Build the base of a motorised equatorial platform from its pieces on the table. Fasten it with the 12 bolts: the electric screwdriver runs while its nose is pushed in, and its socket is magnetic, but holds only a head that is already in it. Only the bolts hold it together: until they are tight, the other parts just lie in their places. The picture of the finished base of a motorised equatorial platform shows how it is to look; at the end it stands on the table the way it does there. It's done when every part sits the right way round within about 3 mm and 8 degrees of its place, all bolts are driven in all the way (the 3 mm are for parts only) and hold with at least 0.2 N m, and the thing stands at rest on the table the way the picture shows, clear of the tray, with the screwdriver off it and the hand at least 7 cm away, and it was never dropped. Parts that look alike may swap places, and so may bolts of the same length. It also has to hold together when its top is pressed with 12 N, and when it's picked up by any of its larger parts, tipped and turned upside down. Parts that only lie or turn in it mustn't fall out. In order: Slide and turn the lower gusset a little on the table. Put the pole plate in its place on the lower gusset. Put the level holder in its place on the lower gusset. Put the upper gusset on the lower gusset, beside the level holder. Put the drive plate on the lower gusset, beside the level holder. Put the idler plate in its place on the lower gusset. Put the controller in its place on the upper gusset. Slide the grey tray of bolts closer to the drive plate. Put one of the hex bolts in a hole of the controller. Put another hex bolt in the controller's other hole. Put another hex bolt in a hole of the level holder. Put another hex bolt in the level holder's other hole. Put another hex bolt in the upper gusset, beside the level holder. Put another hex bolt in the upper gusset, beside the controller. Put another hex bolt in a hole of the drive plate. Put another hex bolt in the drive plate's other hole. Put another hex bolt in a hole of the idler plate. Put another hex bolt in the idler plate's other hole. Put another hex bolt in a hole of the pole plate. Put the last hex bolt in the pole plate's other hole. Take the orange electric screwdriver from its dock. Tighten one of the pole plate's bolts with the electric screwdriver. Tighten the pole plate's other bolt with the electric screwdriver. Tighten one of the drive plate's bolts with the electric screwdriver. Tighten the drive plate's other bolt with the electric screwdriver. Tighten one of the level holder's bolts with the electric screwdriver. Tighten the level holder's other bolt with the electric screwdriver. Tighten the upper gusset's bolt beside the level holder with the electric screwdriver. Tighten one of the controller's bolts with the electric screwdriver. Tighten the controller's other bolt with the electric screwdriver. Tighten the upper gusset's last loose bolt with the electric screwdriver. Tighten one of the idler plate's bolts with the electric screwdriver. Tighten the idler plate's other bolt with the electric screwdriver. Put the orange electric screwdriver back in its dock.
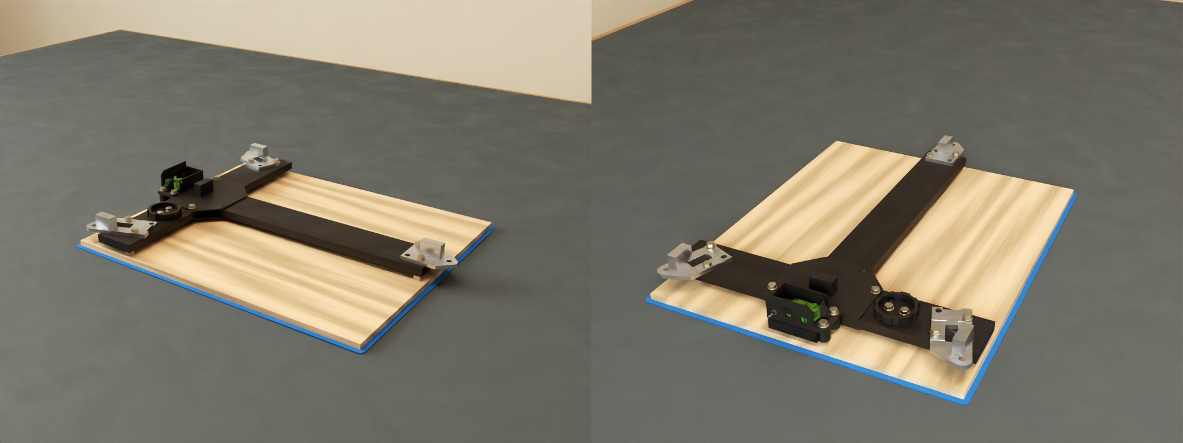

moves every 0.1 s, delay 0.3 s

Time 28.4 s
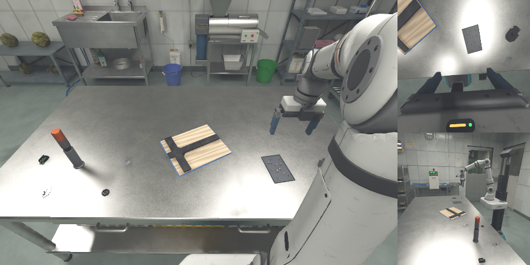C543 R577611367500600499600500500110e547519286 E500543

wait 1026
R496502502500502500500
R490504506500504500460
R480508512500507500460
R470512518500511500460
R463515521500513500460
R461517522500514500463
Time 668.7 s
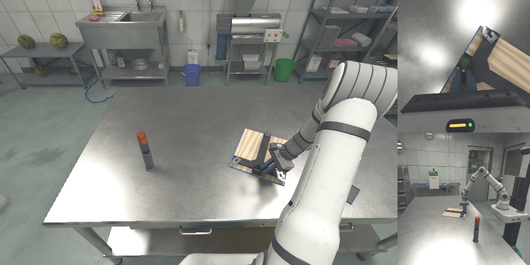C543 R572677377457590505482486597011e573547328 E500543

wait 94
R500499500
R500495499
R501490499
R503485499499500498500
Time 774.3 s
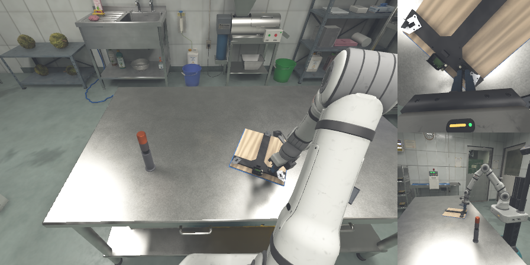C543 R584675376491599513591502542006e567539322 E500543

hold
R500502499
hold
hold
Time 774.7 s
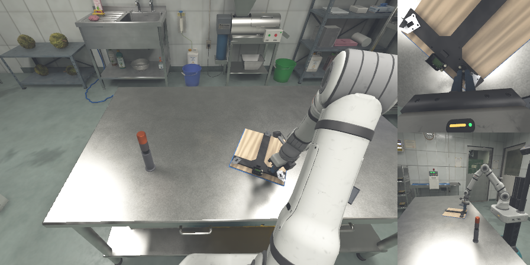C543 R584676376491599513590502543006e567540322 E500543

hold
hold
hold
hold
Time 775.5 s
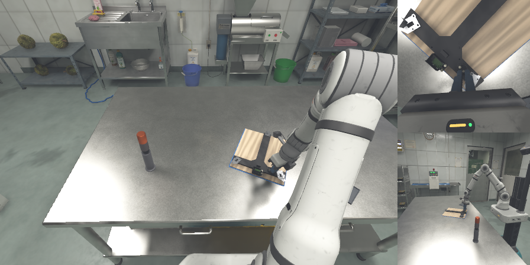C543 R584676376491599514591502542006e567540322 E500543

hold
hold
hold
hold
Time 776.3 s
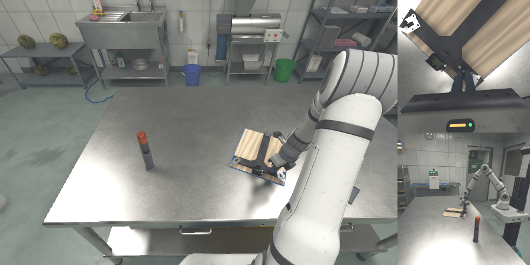C543 R584676376491599514591502542006e567540322 E500543

hold
hold
hold
hold
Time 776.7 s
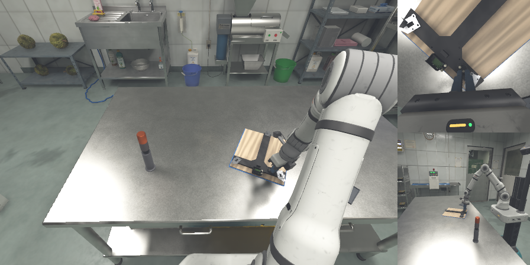C543 R584676376491599514591502542006e567540322 E500543

hold
hold
hold
hold
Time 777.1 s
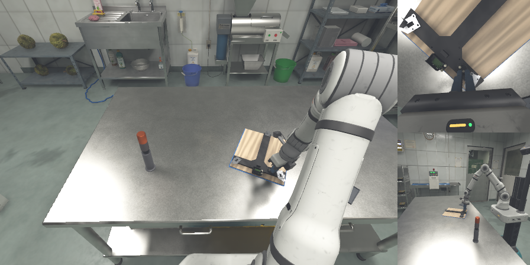C543 R584676376491599514591502542006e567540322 E500543

hold
hold
hold
hold
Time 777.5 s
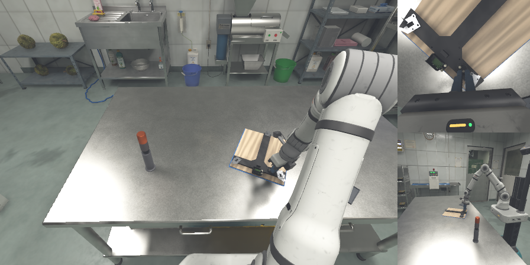C543 R584676376491599514591502542006e567540322 E500543

hold
hold
hold
hold
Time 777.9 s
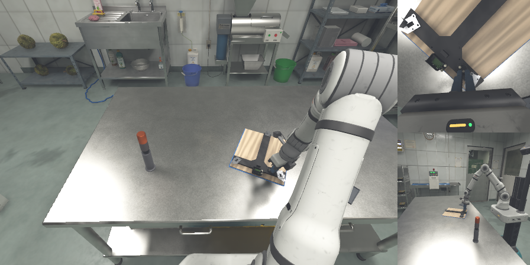C543 R584676376491599514591502542006e567540322 E500543

hold
hold
hold
hold
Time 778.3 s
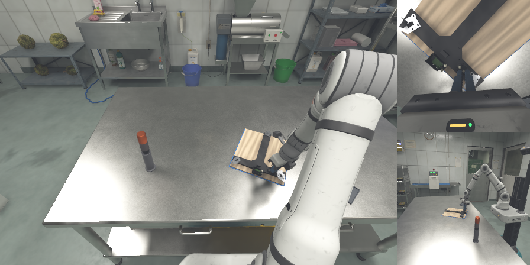C543 R584676376491599514591502542006e567540322 E500543

hold
hold
hold
hold
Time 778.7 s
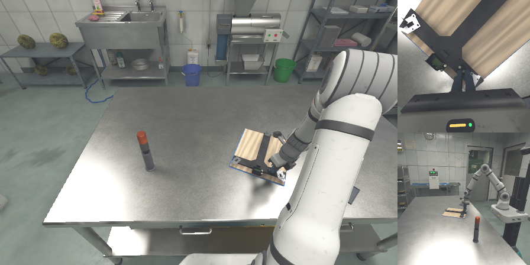C543 R584676376491599514591502542006e567540322 E500543

hold
hold
hold
hold
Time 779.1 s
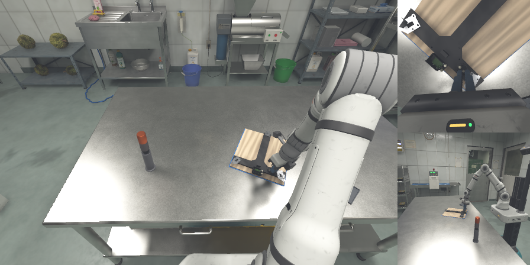C543 R584676376491599514591502542006e567540322 E500543

hold
hold
hold
hold
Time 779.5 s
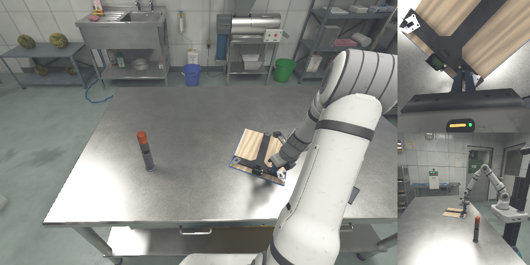C543 R584676376491599514591502542006e567540322 E500543

hold
hold
hold
hold
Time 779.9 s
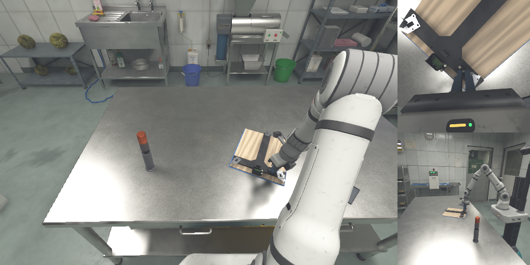C543 R584676376491599514591502542006e567540322 E500543

hold
hold
hold
hold
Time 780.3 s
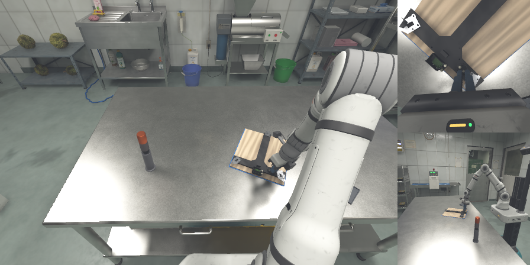C543 R584676376491599514591502542006e567540322 E500543

hold
hold
hold
hold
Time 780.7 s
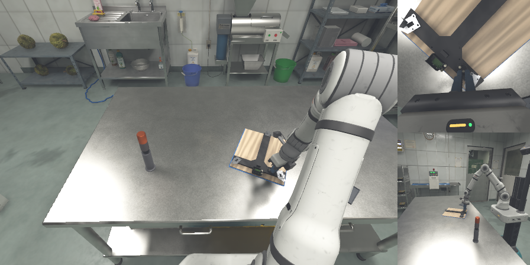C543 R584676376491599514591502542006e567540322 E500543

hold
hold
hold
hold
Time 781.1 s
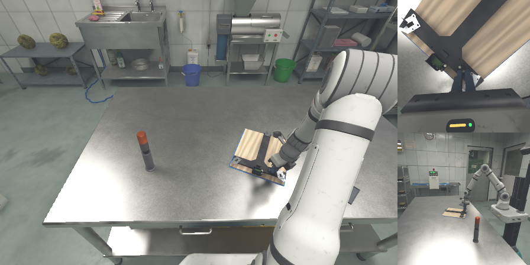C543 R584676376491599514591502542006e567540322 E500543

hold
hold
hold
hold
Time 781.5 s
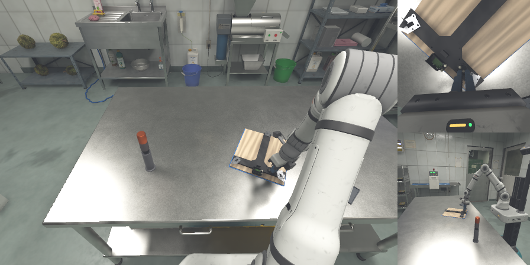C543 R584676376491599514591502542006e567540322 E500543

hold
hold
hold
hold
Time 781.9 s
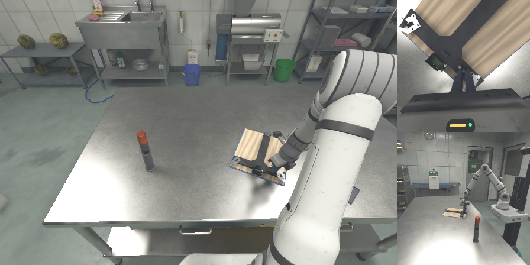C543 R584676376491599514591502542006e567540322 E500543

hold
R500501499
R500500499
R500499499
